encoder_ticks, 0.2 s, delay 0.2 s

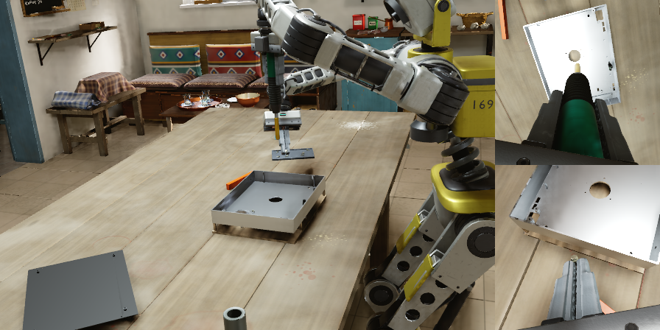R joints 70 60 -79 98 -63 70 -80, 420 -179 117, -13 63 -77, 95 29 7, 2. L joints 117 7 -85 74 -66 104 -59, 420 -21 365, 0 0 -100, -76 65 0, 31. Torso joints 369. Base. Camera 238 1359 647, 18 -92 -34, -98 -16 -7
2841,2726,1147,3158,1332,2840,1141,2,3374,2123,1075,2892,1298,3229,1382,31,369,0,0,2048

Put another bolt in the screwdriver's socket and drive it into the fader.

2793,2634,1189,3114,1461,2801,1190,0,3375,2123,1076,2891,1299,3230,1382,0,369,0,0,2048
